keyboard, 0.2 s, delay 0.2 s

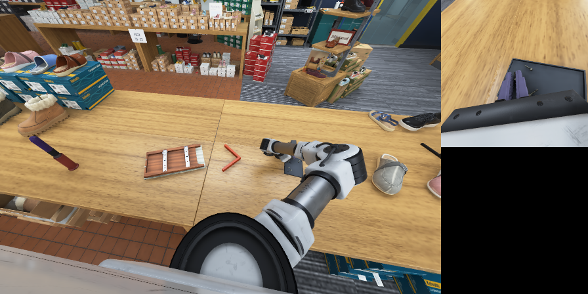R 414 676 501, 81 56 14, 18 -2 -98, 8. Base. Head 9 50. Camera 694, 0 77 64, 100 0 0

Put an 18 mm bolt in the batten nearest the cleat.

> a1 r5 x8
